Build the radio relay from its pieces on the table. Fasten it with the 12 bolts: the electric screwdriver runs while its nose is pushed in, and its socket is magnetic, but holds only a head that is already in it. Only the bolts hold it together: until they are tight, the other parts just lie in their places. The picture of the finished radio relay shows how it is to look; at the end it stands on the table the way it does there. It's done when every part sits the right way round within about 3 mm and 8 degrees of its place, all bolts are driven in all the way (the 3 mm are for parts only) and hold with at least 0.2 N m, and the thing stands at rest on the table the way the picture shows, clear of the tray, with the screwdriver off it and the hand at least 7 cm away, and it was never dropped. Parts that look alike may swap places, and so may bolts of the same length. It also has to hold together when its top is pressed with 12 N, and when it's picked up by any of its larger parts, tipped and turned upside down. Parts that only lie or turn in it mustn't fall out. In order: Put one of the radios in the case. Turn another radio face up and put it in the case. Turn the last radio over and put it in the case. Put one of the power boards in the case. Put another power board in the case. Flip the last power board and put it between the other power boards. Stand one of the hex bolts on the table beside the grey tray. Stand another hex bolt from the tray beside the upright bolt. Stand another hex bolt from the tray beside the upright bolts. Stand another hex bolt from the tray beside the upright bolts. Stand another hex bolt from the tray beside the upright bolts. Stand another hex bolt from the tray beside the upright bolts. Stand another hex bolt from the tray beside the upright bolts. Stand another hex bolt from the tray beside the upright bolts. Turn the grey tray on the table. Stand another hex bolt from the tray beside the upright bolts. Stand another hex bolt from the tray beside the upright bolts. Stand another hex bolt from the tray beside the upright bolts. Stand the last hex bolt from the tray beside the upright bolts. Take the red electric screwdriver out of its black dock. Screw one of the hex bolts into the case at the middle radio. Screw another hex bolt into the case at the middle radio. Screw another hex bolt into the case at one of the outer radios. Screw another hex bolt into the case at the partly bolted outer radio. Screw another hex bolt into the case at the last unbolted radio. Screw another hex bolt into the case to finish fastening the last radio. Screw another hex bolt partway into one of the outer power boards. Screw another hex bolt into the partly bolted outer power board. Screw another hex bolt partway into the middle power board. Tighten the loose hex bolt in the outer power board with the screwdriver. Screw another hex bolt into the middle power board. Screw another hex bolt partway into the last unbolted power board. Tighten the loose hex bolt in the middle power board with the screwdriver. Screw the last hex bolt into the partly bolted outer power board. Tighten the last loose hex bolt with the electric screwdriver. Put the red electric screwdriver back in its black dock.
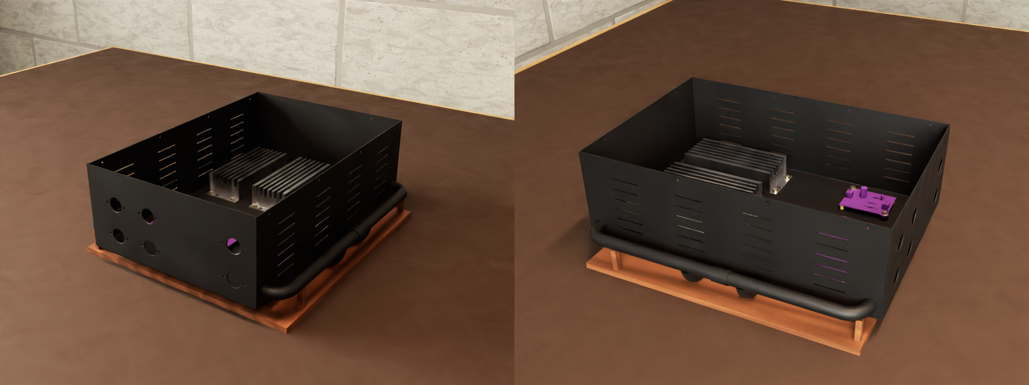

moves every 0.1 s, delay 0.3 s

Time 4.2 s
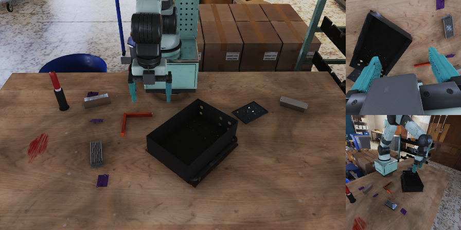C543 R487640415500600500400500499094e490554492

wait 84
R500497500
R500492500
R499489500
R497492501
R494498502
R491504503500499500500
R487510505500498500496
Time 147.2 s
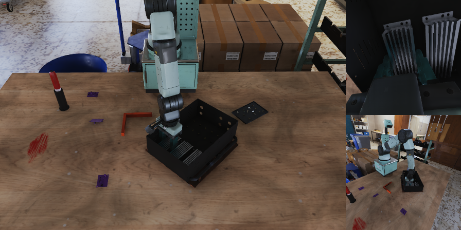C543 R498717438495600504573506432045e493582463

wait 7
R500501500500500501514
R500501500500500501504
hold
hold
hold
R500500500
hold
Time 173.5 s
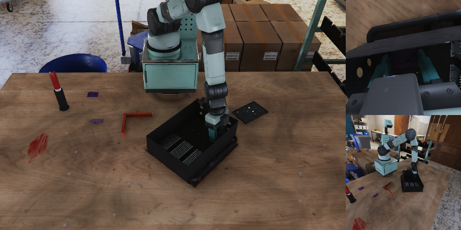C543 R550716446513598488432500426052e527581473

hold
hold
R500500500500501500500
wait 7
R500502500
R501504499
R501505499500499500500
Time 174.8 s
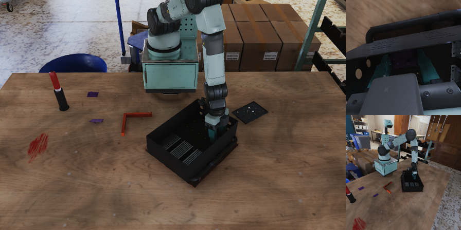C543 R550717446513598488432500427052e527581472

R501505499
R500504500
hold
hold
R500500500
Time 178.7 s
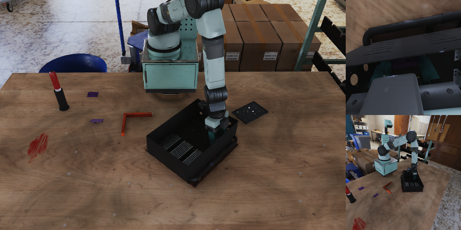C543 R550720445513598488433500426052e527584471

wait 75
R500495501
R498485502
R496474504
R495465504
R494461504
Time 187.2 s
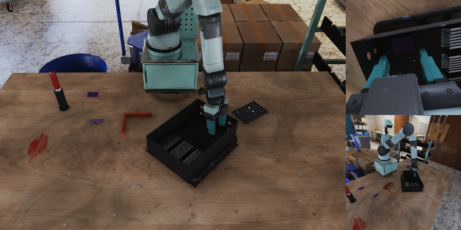C543 R548702447514598487432500426060e523569481

R483492499500502500500
R477495497500502500500
R471496496500503500504
R464497496500504500500
R458497495500505500500
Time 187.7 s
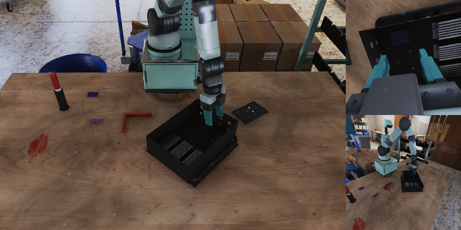C543 R543692448513598487431500427060e517562487

R452497495501506500500
R447496493500506500500
R445496493500506500500
R445496493500506500500
R444497493500506500500
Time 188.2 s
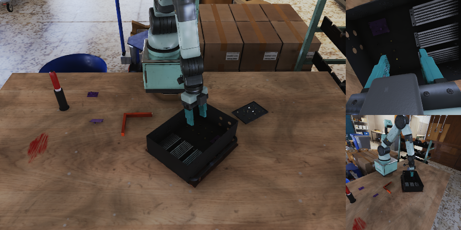C543 R524691446513598486426500433060e503559486

R444498493500506501500
R444499496500507501500
R445498500500507500505
R446498506500507500500
R446498513500507500500e472498514
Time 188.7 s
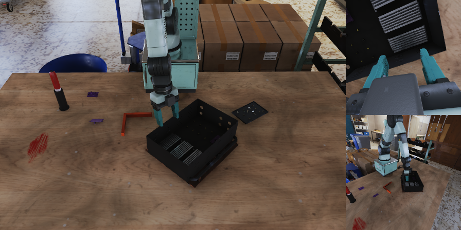C543 R496689442511598485419500441064e483558487

R448498520501507500497
R448498526501507500500
R449499528500507501500
R451499528500506501500
R451499528500506500500
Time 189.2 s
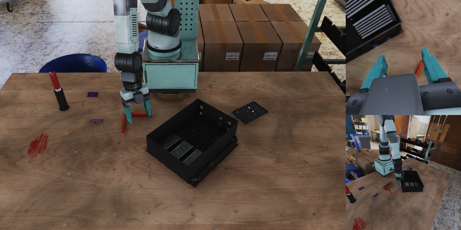C543 R468688447510598484413501451069e467557493

R451500529500507500500
R453501529500507500500
R454502531500507501500
R455504535501507501500
R460508537501507500500
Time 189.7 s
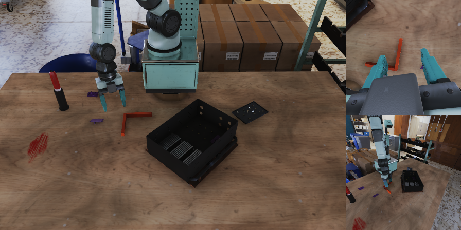C543 R443687461507598483408500462066e452557506

R466512541500507500500
R471515545500507500500
R477516548500506500500
R480519550500506500500
R482520550500507501500
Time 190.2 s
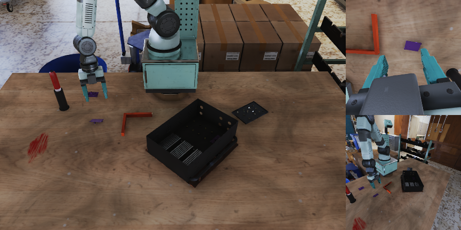C543 R421691480505598483404501474066e440560518

R482520551501507500500
R482519552501507500500
R483518549500506500500
R484518547500506501500
R486517543500506500500
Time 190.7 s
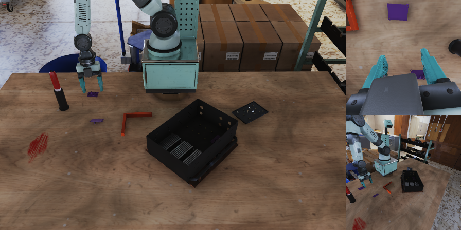C543 R411700505503598482401501485066e429566535

R488514537501505500500
R490511530501504500500
R491508524
R494506516500502500500
hold
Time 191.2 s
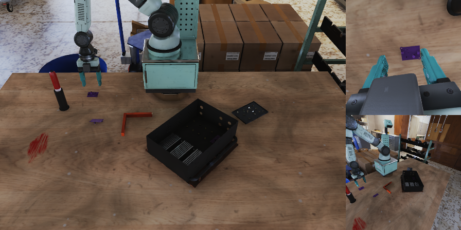C543 R403709528501598482400501495066e422573553

R499501502
R500500500
hold
hold
hold
hold
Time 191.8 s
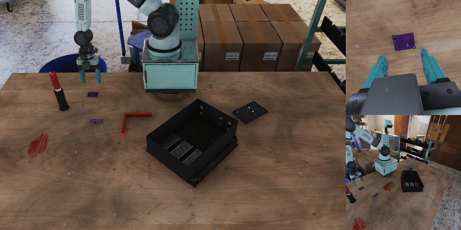C543 R401711535501598482400501498066e421576559

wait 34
R498500499500504500500
R496501498501508500500
R495501498502512500500
R494501498502515500500
R492501498502517500500
R491502498502519500500
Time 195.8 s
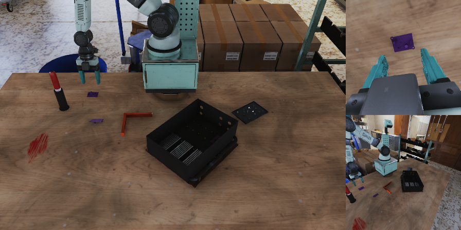C543 R400712534500599483400501506066e421576557

R492502497502519500500
R492502497502520499500
R491503498502520499500
R491503499502520499500
R491503499502520499500
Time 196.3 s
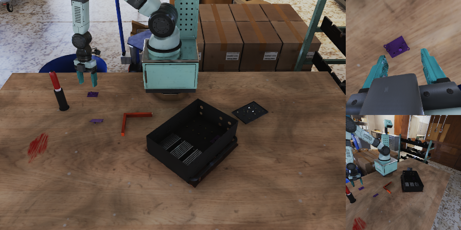C543 R396712533495599487407500536066e420576550

R491502499502520499500
R491502499502520499500
R491502498501519498500
R491502498501520498500
R492501499502520498500
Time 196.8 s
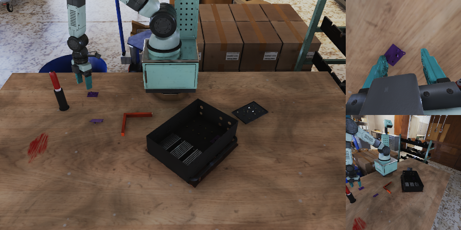C543 R391714533494600493426500567066e418577541

R493501499502520499500
R493502499501520498500
R493502500501520498500
R492502500501520498500e499507480
R492501499501519499500
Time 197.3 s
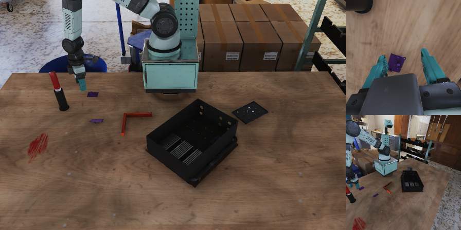C543 R387714532495600498454500589066e418579532

R494502500500519499500
R497502500500520499500
R499502500500520499500
R500502500500520500500
R501502500500520501500
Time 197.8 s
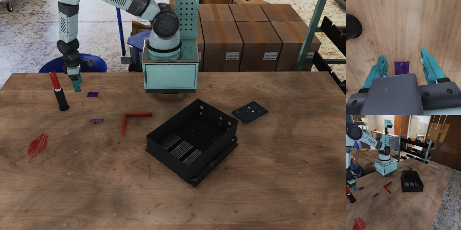C543 R384716532498600500487500599066e417582523

R503502500500519501500
R505502500500520501500
R507502501501520502500
R507502501501519502500
R507501500501520502500
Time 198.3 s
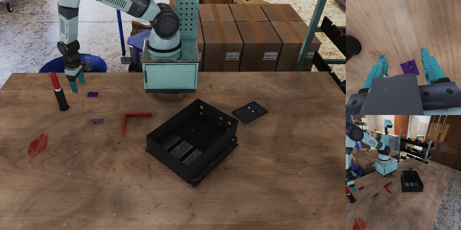C543 R384716532497600501523500597066e417583519

R508502501501520502500
R508502500501520502500
R508502500501519502500
R508501500502519501500
R508501500502519501500
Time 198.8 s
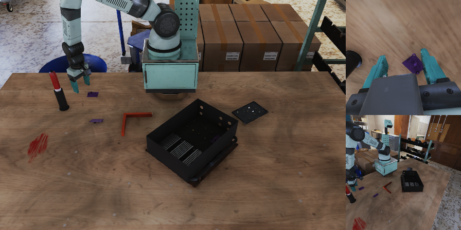C543 R388717533494600504555500583066e418583517

R509501499502520501500
R508501500501520502500
R508502499502520501500
R508502500502520501500
R508501499502519501500
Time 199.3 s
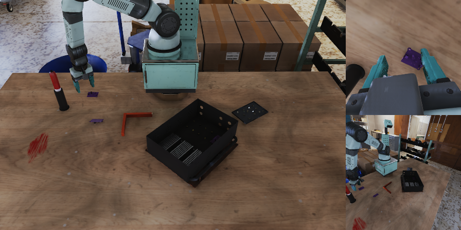C543 R392718532494599509580500560066e420584511

R508501500502520501500
R509502498502519501500
R508503499502518500500
R507503499502516500500
R506504499502513500500
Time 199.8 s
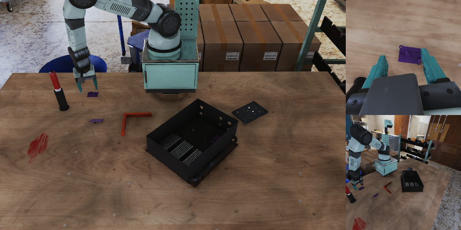C543 R396719532496599514596500528066e423586501

R505505499501511500500
R504506500501509500500
R503509500501506500500
R501512499
R500510499
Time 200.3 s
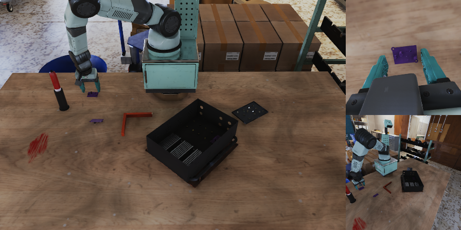C543 R400721532500598517600500503066e426591492

hold
hold
R500500501
hold
hold
hold
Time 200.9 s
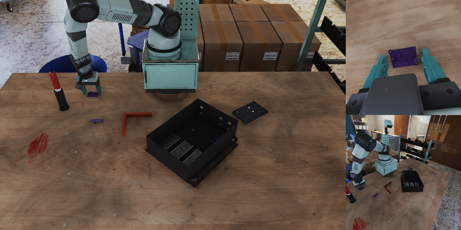C543 R400725531500598518600500500066e424595491

hold
R500501500
R500502500
R501503500
R501503500
hold
R500502500
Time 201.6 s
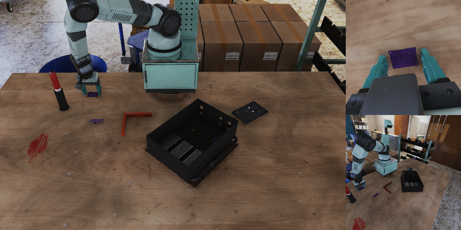C543 R400725532500598518600500499066e424595492

R500502500
R500500500
hold
hold
hold
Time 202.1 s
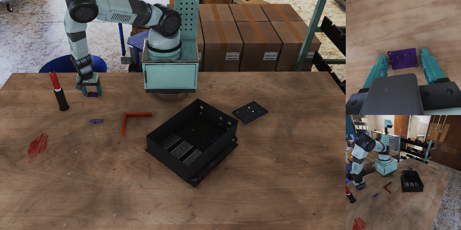C543 R400726532500598518600500500066e423595492

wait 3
R500500500500500500497
hold
hold
R500500500500500500497
hold
R500500500500500500497
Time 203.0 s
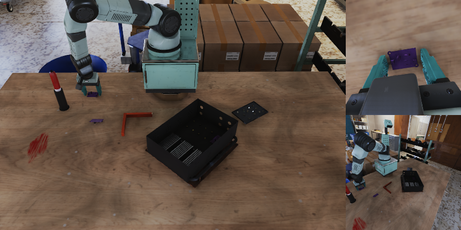C543 R400726532500598518600500499063e423595492

hold
R500500500500500500497
hold
R500500500500500500497
hold
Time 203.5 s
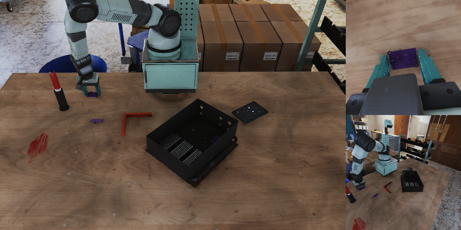C543 R400726532500598518600500499057e423595492

R500500500500500500497
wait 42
R501496500
R501489499
R502483496
R504482491500499500500
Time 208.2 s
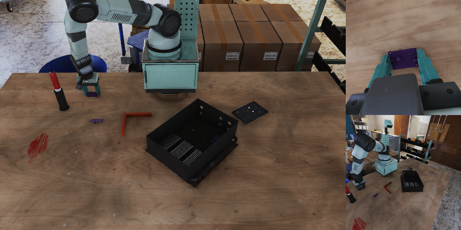C543 R400726532500598518600500499052e423595492

R508482486500498500500
R511481481500497500500
R514478475500496500500
R517474468500495500500
R520471463500494500500
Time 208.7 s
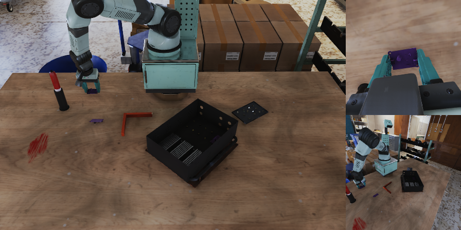C543 R403717527500598518600500501052e430590489

R521470460500493500500
R523470458500493499500
R524470456500493499500
R524471457500493500500
R523472459500494500500
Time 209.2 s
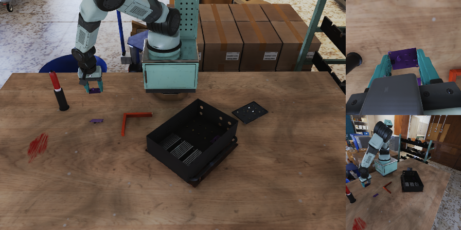C543 R412703510497598518599501512052e450579478

R525473460501493500500
R530475460501493500500
R536480462500492500500
R541487466500492500500
R545493470500492499500
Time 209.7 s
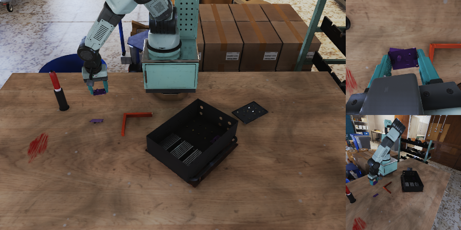C543 R425689488495598518597500524052e479571473

R549497473500492499500
R550499475500491500500
R553501474500491500500
R553501475500492500500
R551501479500492500500
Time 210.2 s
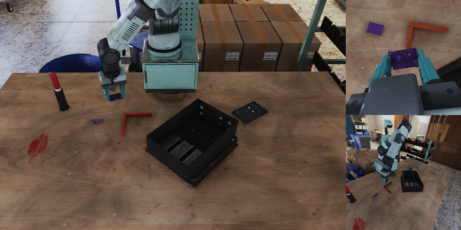C543 R447684472493598517593500537052e503567476

R553501484500491499500e538501516
R555502490500491499500
R557502496500491500500
R558503502500491500500
R555503507500491500500
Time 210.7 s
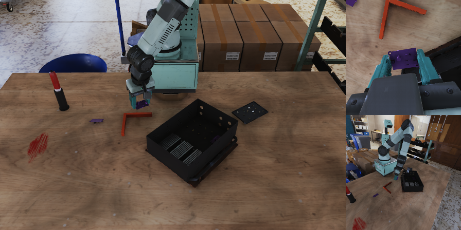C543 R473684462490598516586500551052e523567483

R556504509500491499500
R554504510500492499500
R551504510500492499500
R544503509500493500500
R537503508500494500500
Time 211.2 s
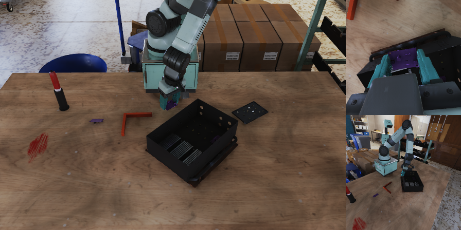C543 R502686464488598514577500564052e540566497

R531504507500496500500
R525505505500497499500
R517507503500497500500
R509510502
R504515501
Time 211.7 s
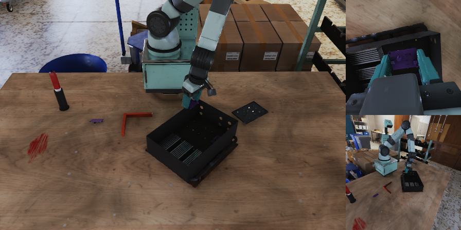C543 R522688468486598513570501572052e549567508

R500521500500500499500
R499527500
R499533500
R500537500
R499537499
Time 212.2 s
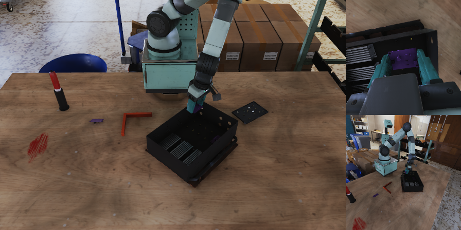C543 R526695468486598513568500573052e552571507

R500533499
R501526499
R502517500
R501507500
R500502500
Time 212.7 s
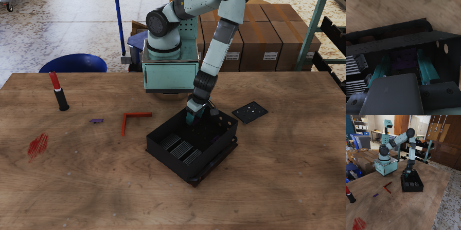C543 R525713468486598513568500573052e555583494

hold
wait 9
R500501500
R500503501500501500500
R499505502500502500500
R499506502
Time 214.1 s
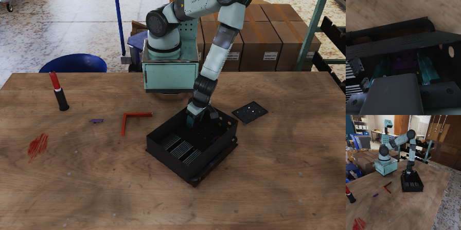C543 R526716468486598512568500573052e555586491

R499505500
R500504499
hold
hold
hold
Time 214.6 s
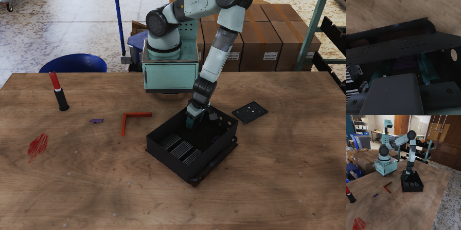C543 R525718469486598513569500572052e555587490

hold
hold
hold
hold
hold
R500500501
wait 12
R500501500
hold
hold
hold
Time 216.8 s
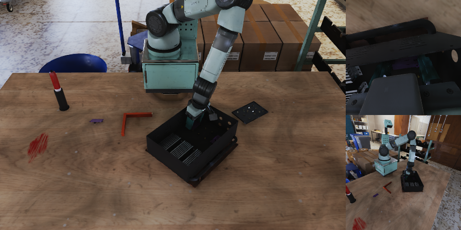C543 R525719469487598513569500572052e554587489

R500501500
hold
hold
hold
R500501500
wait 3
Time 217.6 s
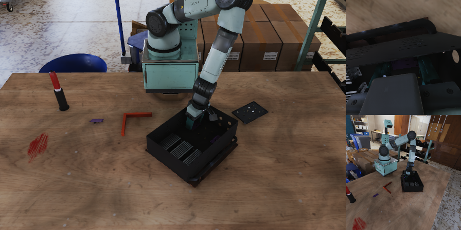C543 R525719469487598513569500572052e554588489

R500501501
hold
hold
hold
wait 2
Re491496493
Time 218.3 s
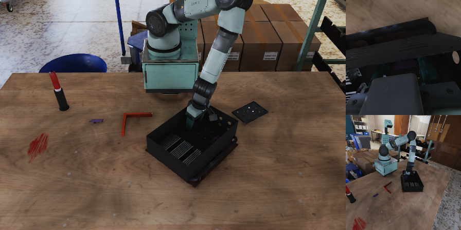C543 R526720469486598513569500572052e554588489

R500501500500500500508
hold
hold
hold
hold
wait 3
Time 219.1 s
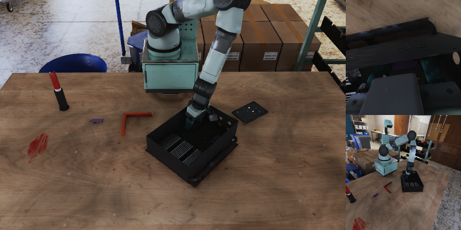C543 R526720469486598513569500572060e552587487

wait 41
R500499500
R501491499
R503479498
R504467496
R504460494
R504459494
R505462495
R504470496
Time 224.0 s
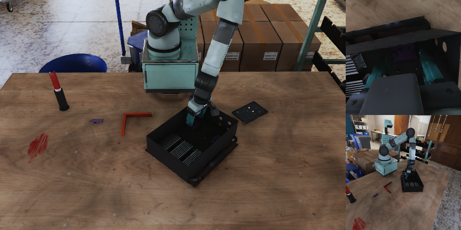C543 R527710468487598512569500572060e553582493

R503476496
R499484497500498500500
R494491496500496500500
R489495496500494500500
R485496495500492500505
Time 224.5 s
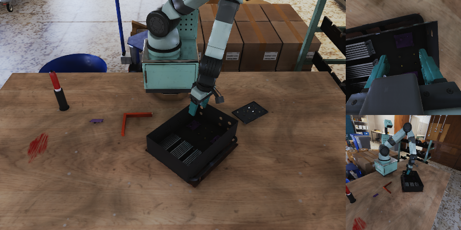C543 R528694465486598512569500572060e551571504

R480496494500489500500
R474497492500486500503
R470497491500484500500
R465496490500482500500
R463495489500481501500
